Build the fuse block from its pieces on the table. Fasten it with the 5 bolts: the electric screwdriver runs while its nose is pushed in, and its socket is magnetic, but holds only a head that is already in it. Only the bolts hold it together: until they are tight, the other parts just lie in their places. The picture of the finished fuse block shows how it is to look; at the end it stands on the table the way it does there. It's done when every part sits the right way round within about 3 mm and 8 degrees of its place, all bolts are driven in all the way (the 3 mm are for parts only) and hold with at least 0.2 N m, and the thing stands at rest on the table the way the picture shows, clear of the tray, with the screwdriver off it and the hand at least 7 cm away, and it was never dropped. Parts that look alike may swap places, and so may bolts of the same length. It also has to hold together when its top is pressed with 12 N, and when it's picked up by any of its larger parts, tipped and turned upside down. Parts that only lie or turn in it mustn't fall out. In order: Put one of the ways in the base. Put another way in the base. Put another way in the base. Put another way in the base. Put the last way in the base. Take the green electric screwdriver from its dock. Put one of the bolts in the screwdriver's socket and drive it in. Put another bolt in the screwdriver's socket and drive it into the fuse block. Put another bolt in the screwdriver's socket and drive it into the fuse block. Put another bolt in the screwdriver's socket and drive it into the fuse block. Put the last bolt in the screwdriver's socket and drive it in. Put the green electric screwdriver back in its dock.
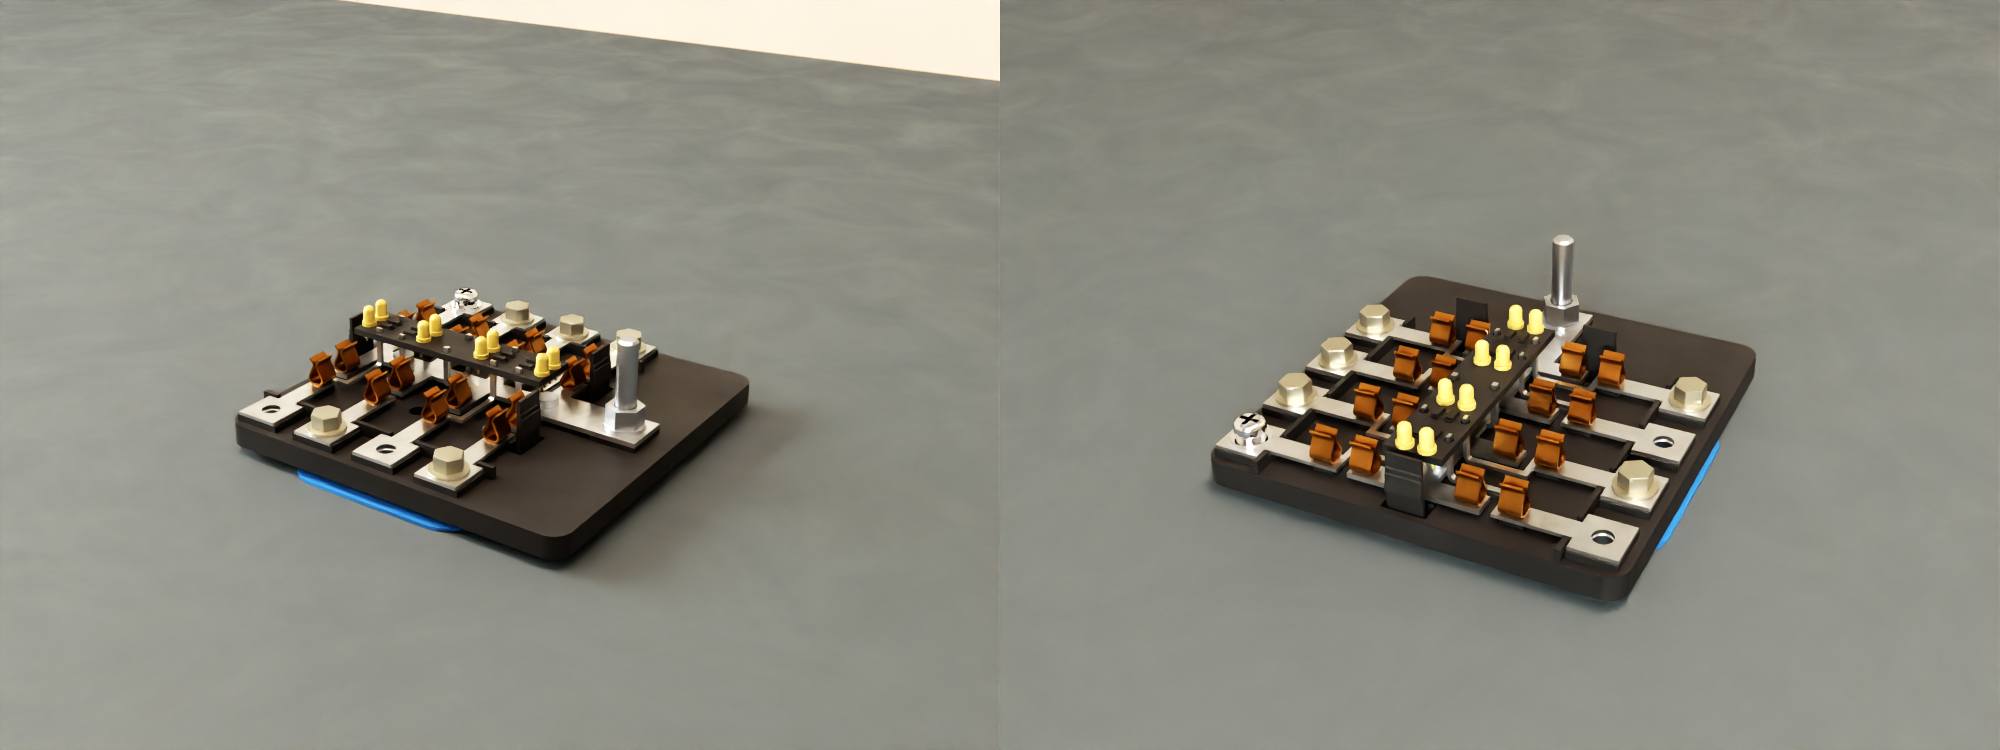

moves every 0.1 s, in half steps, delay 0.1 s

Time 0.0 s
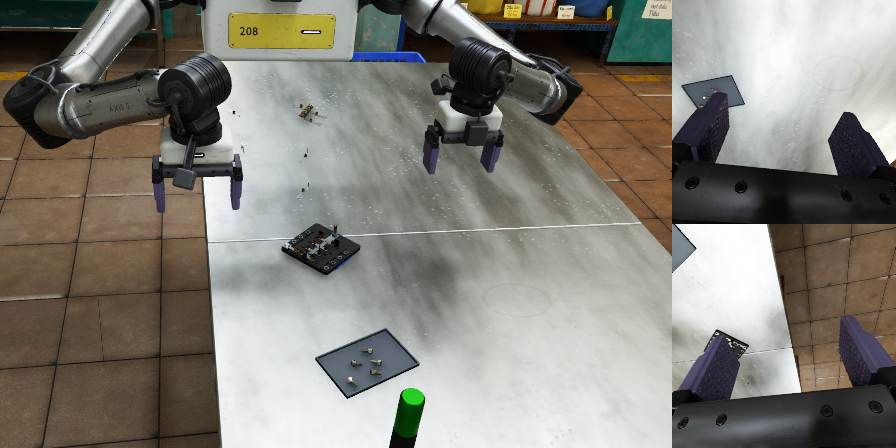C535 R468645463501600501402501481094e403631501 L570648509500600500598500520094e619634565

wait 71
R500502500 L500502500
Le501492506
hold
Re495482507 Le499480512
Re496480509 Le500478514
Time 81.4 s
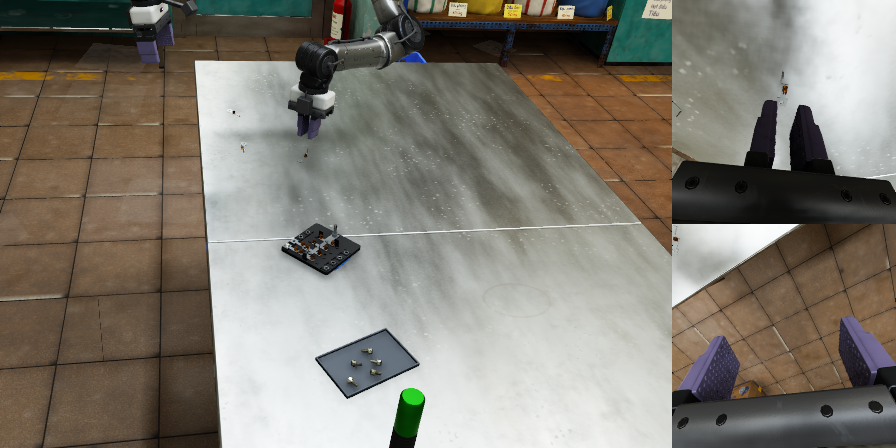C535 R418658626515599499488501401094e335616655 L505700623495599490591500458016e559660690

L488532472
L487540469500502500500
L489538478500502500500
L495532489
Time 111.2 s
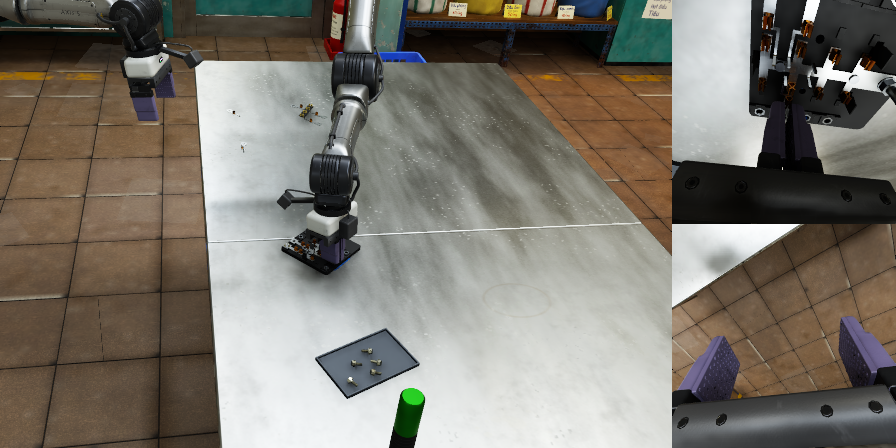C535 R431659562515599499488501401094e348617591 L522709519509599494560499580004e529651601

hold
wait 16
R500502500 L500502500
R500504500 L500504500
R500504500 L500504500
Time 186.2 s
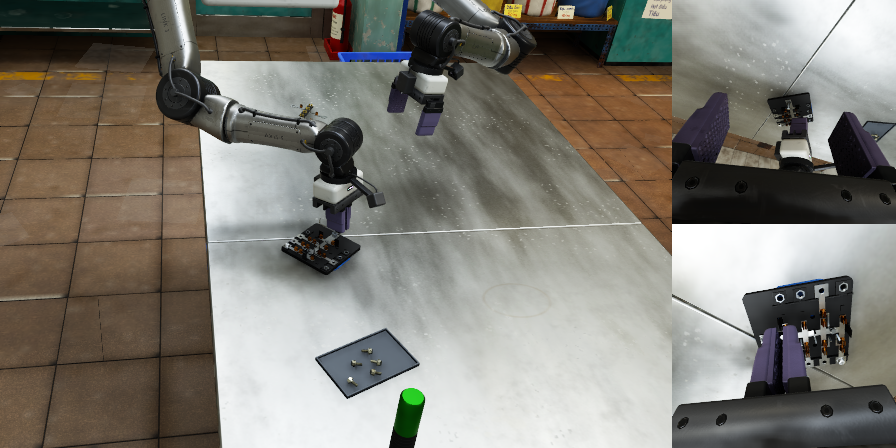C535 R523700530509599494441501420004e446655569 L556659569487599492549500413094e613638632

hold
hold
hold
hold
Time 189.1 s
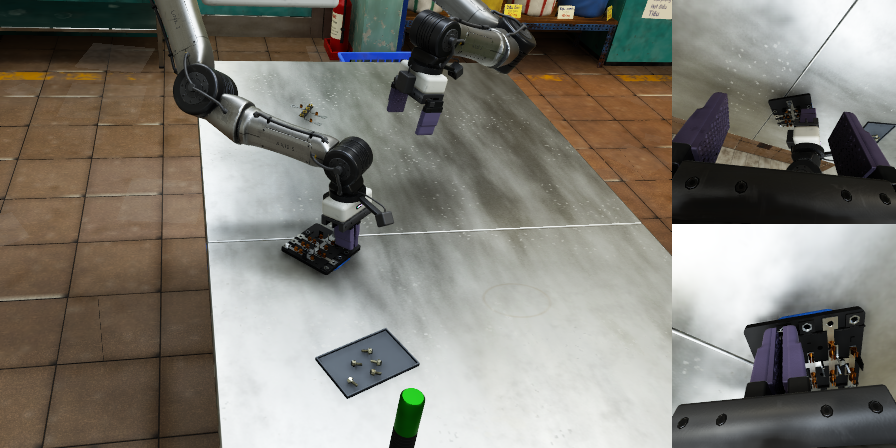C535 R528709527508600495439501421004e454652570 L556659570487599492549500413094e613638633

hold
hold
hold
hold
Re504506508
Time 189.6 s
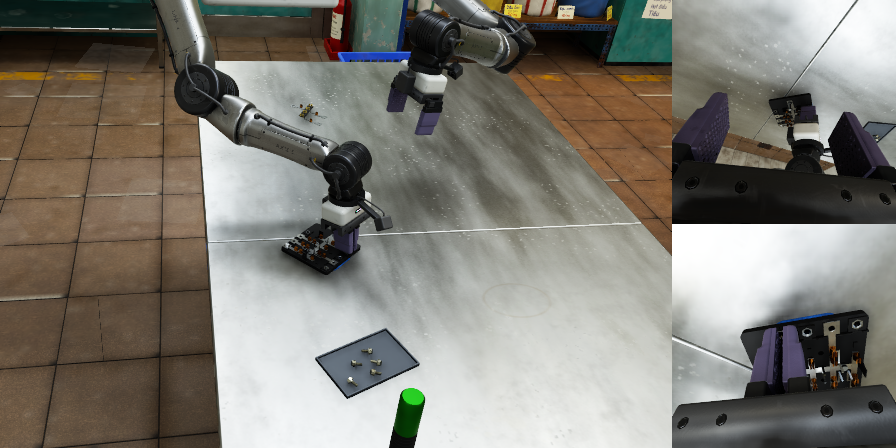C535 R528710527508600495439501421004e454652570 L556659570487599492549500413094e613638633

hold
hold
hold
hold
hold
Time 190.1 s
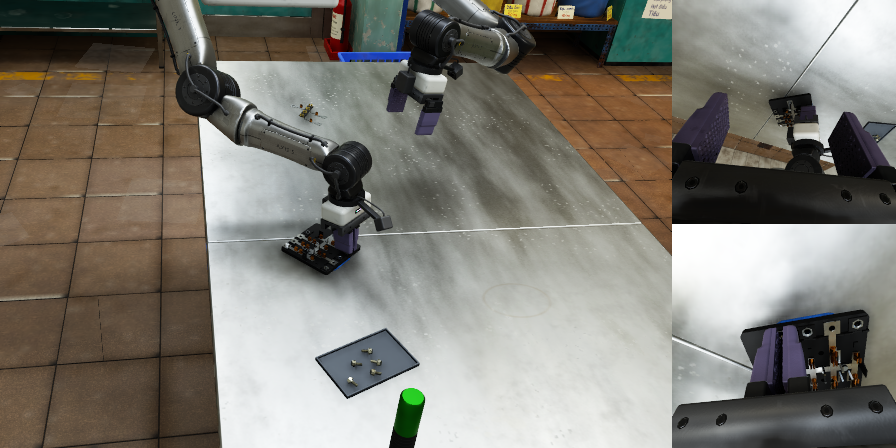C535 R528710527508600495439501421004e455653571 L556659570487599492549500413094e613638633

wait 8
R500502500
R500504500 L500504500
R500506500 L500506500
hold
hold
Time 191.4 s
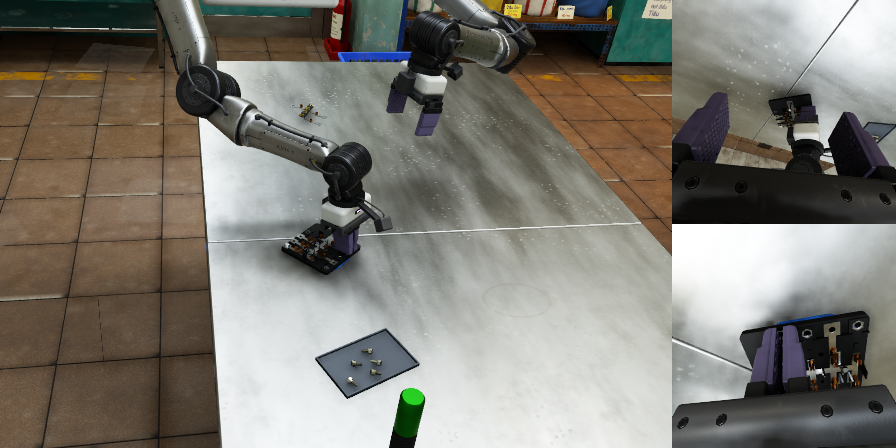C535 R528710527508600495439501421004e455653571 L556660570487599492549500413094e613638633

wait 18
R500500500
R500500500500502500500
hold
hold
hold
hold
hold
hold
hold
hold
hold
hold
hold
hold
hold
hold
hold
hold
R500500500500500500515
R500500500500500500505
hold
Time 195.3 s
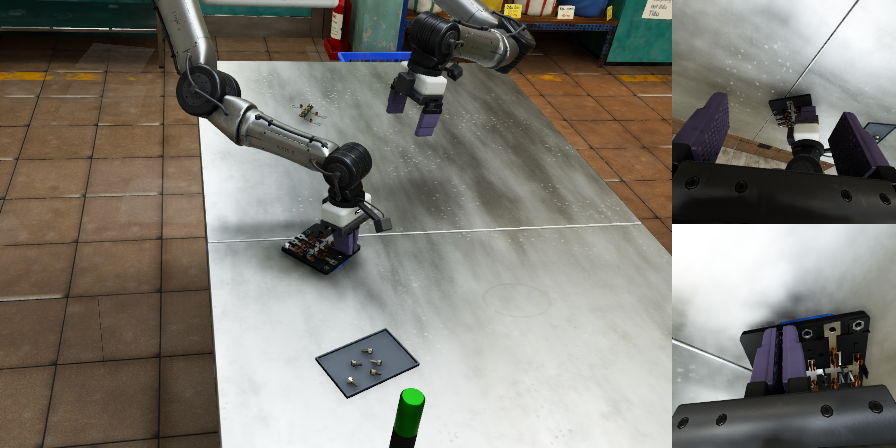C535 R528710527508600495438501421004e455653571 L556660570487599492549500413094e613638633

hold
hold
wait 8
R500498500
hold
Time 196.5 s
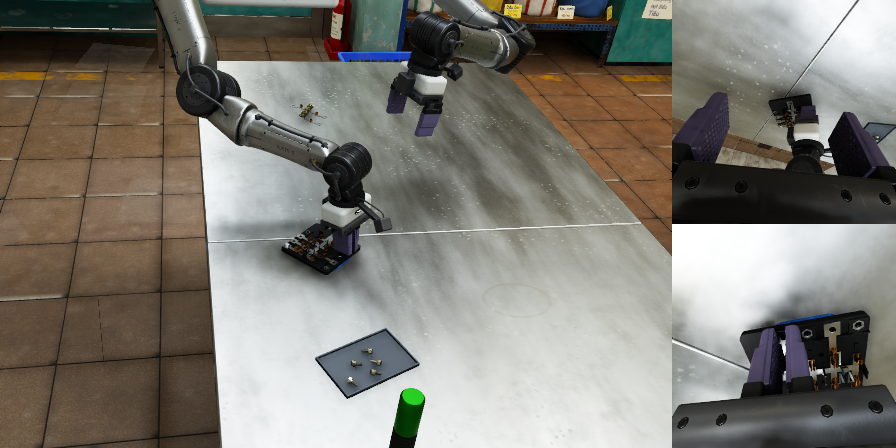C535 R528710527508600495438501421008e455653571 L556660570487599492549500413094e613638633

R500496500
R500492500
R500490500
R500488500
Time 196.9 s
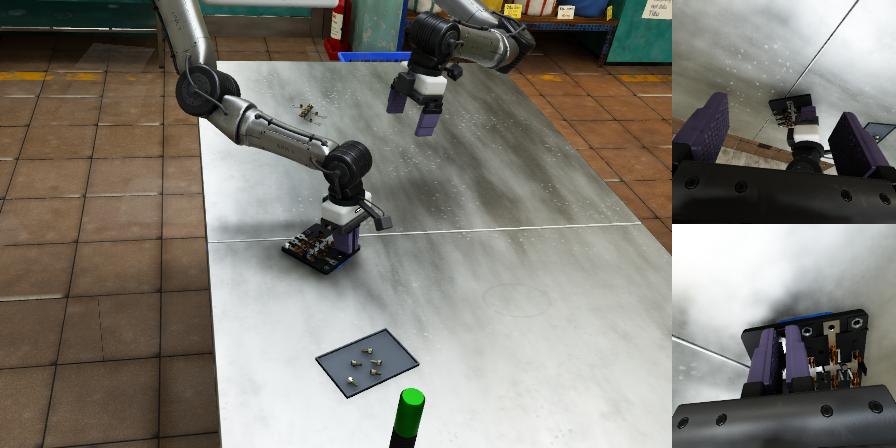C535 R528709527508600495438501421008e455653571 L556660570487599492549500413094e613638633

R500486500
R500480500
R500480500
R500488500
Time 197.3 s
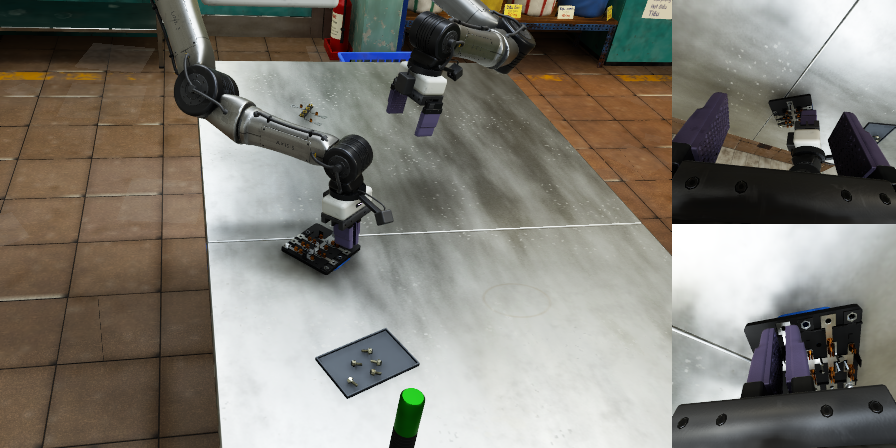C535 R528705527508600495438501421008e454653570 L556660570487599492549500413094e613638633

hold
hold
hold
Re509518519
hold
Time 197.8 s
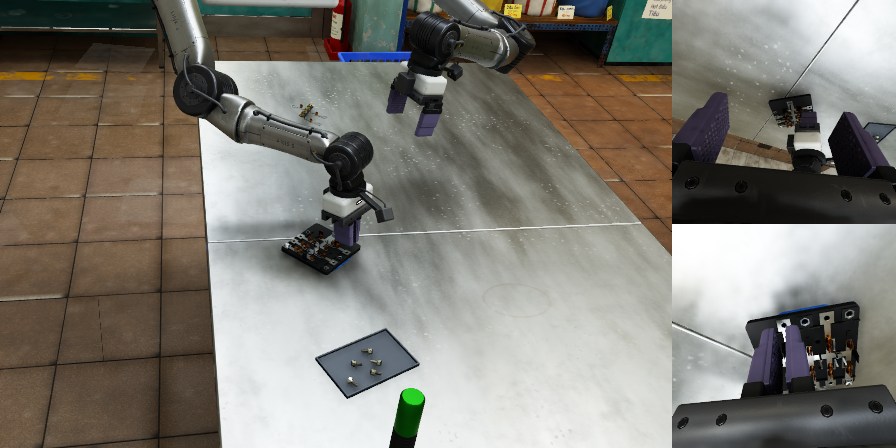C535 R528705527508600495438501421008e454654571 L556660570487599492549500413094e613638633

hold
hold
hold
hold
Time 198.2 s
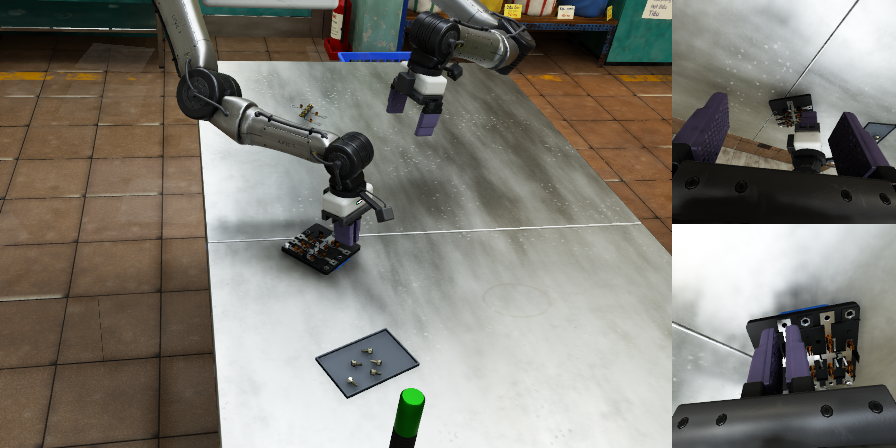C535 R528705527508600495438501421008e455655573 L556660570487599492549500413094e613638632

hold
hold
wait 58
R500496500500500500540
R500486500500500500540
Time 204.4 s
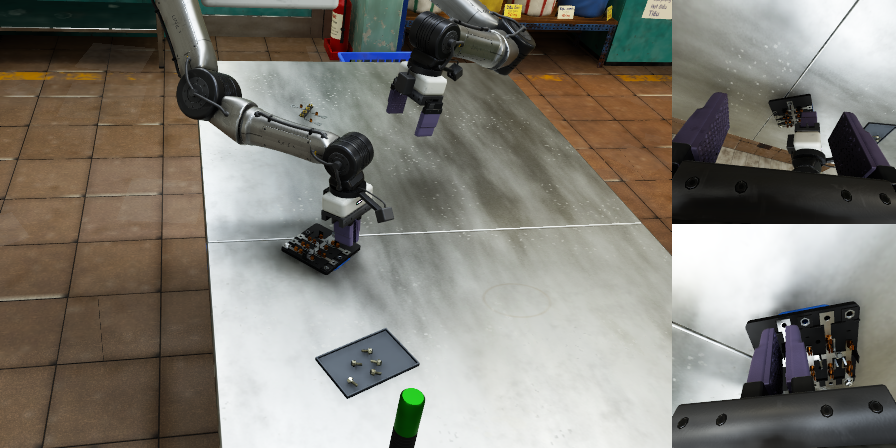C535 R528705527508600495438501421008e455655573 L556660570487599492549500413094e613638632

R498476510500500500540
R493472534500496500540
R488478562502492501540
R483488586502488504540
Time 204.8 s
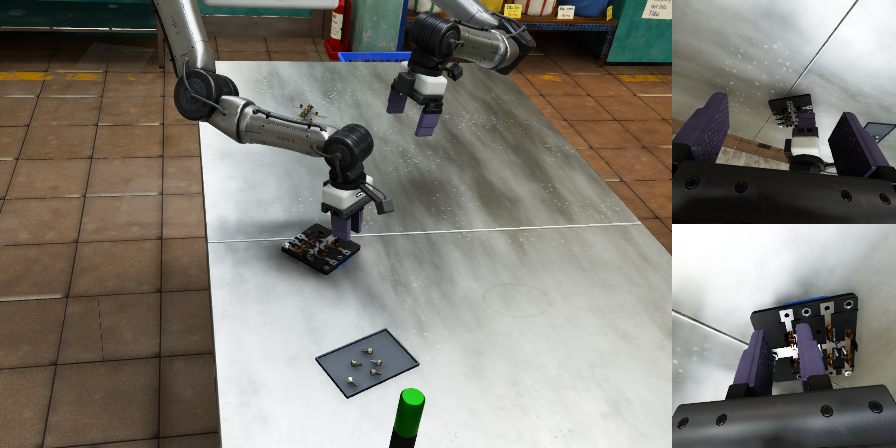C535 R528701530508600495439501421029e453656573 L556660570487599492549500413094e613638632

R481496599502486504540
R481500604502484504537
R478502604504482505500
R478502604504482505500
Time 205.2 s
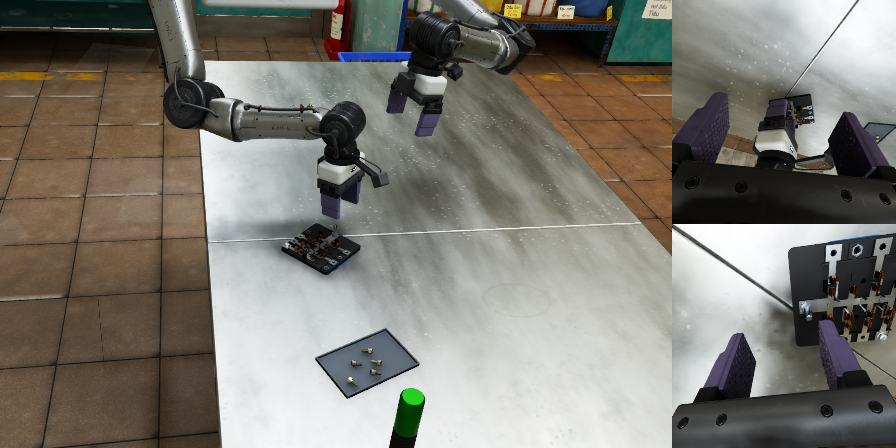C535 R523699551506600497448500415070e444666582 L556660570486599492549500413094e613638633

R480502605504480505500
R481502604504480505500
R481504604504482505500
R481504604504484505500
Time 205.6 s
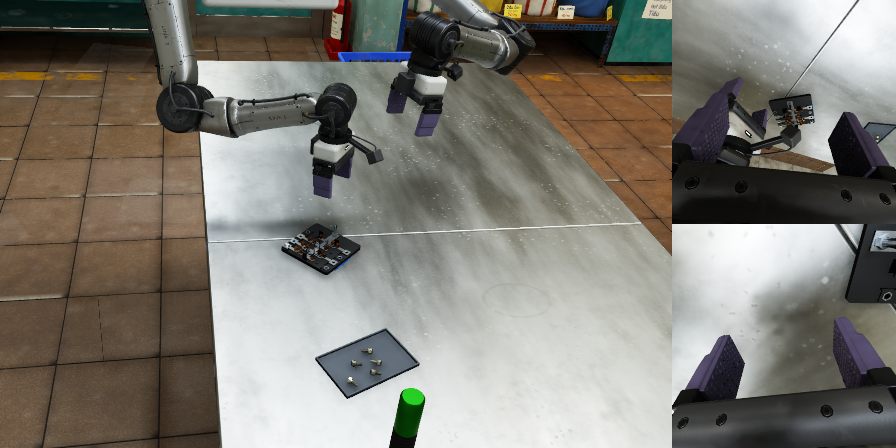C535 R519699572503600499460501408084e439672590 L556660570487599492549500413094e613638633

R483504601504484505500
R484502589502488504500
R487502571500492503500e491510523
R490500549500494503500
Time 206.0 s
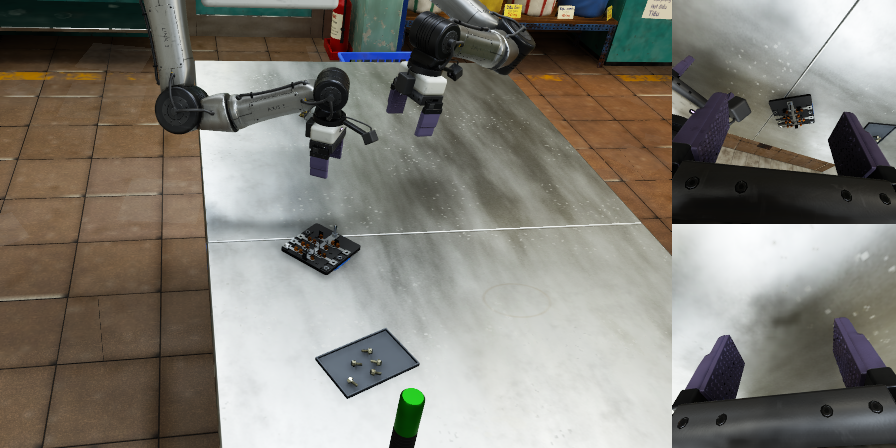C535 R516700590501600501468501405084e437675596 L556660570487599492549500413094e613638632

R495500528
R498500513
hold
hold
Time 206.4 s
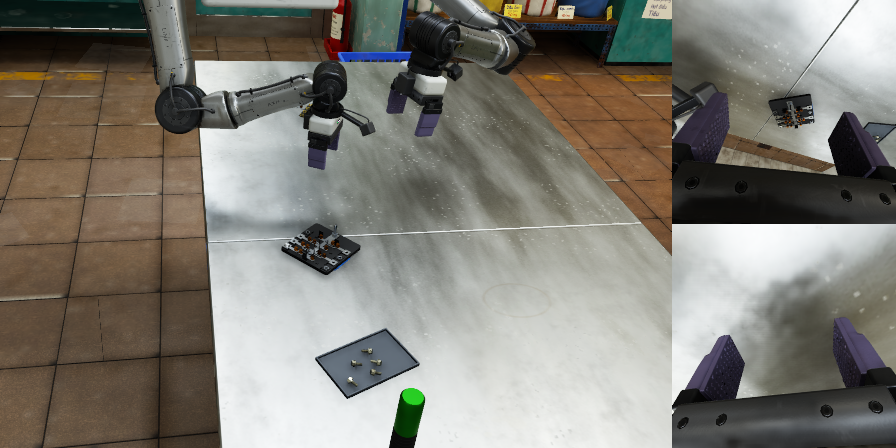C535 R515700597500600501471501404084e436676598 L556660570487599492549500413094e613638633

hold
hold
B496500500
B487500500
B474500500
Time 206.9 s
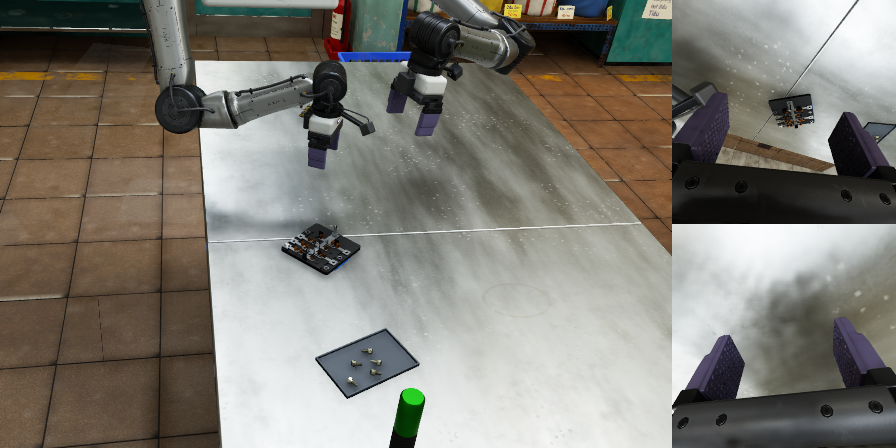C535 R514700597500600501471501404084e436676599 L556660570487599492549500413094e613638633

B463500500
R499502509 B453501500
B444501500
B437500500
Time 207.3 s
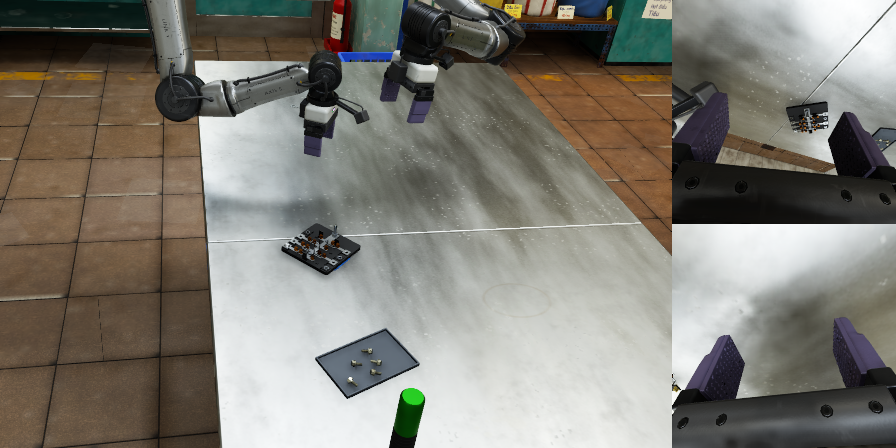C535 R511700616500600501471501404084e433676618 L552660589487599492549500413094e609638652

B433500500
B430501500
B430501500
B431500500
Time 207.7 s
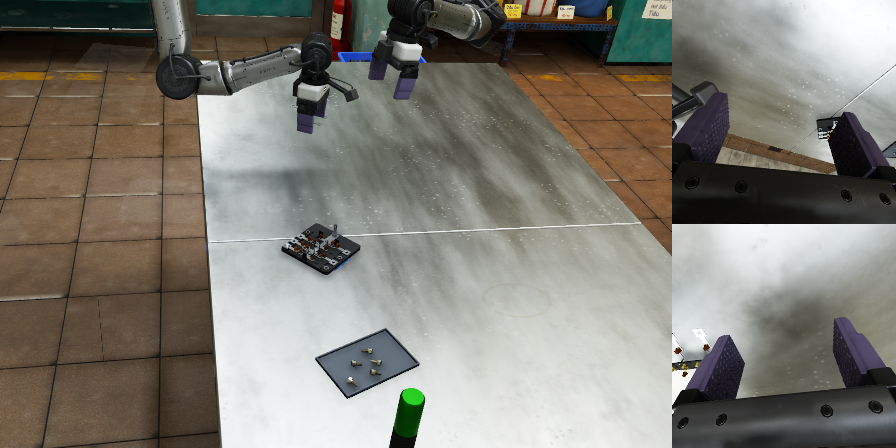C535 R506700641500600501471501404084e429676638 L547660613487599492549500413094e605638673

B435500500
B440501500
B447501500
B456500500
